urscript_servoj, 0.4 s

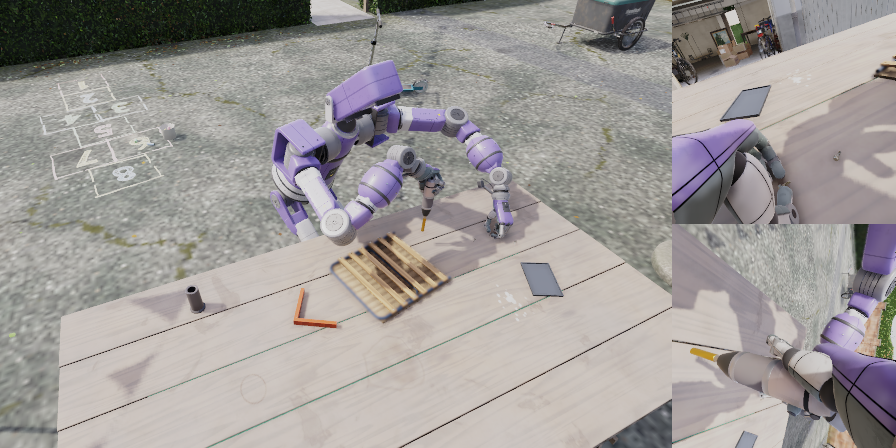R joints 103 22 -55 120 62 -80 -48, 497 70 225, 76 12 -64, -36 90 -26, 0, tips 71 93 79, 21 35 82, 5 37 72, -12 43 47. L joints 118 56 -110 72 -50 35 153, 607 279 -2, -13 -28 -95, -91 42 0, 4, tips 18 -33 106, 18 -61 108, 6 -44 74, -10 -40 66. Torso joints 317. Base. Camera 1062 -961 1063, -55 53 -64, 70 72 -1
servoj([1.8060, 0.3833, -0.9627, 2.0968, 1.0758, -1.3900, -0.8464]) # right
rq_move(255) # right
set_thumb([0.071, 0.093, 0.079]) # right
set_index([0.021, 0.035, 0.082]) # right
set_middle([0.005, 0.037, 0.072]) # right
set_ring([-0.012, 0.043, 0.047]) # right
servoj([2.0620, 0.9781, -1.9127, 1.2649, -0.8696, 0.6109, 2.6769]) # left
rq_move(243) # left
set_thumb([0.018, -0.033, 0.106]) # left
set_index([0.018, -0.061, 0.108]) # left
set_middle([0.006, -0.044, 0.074]) # left
set_ring([-0.010, -0.040, 0.066]) # left
set_torso([0.317])
set_base([0.000, 0.000, 0.0000])

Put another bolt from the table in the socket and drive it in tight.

servoj([1.8095, 0.3814, -0.9607, 2.0939, 1.0833, -1.3945, -0.8447]) # right
set_thumb([0.065, 0.095, 0.081]) # right
set_index([0.021, 0.034, 0.076]) # right
set_middle([0.005, 0.038, 0.065]) # right
set_ring([-0.013, 0.045, 0.046]) # right
servoj([2.0549, 0.9755, -1.9100, 1.2599, -0.8662, 0.6083, 2.6704]) # left
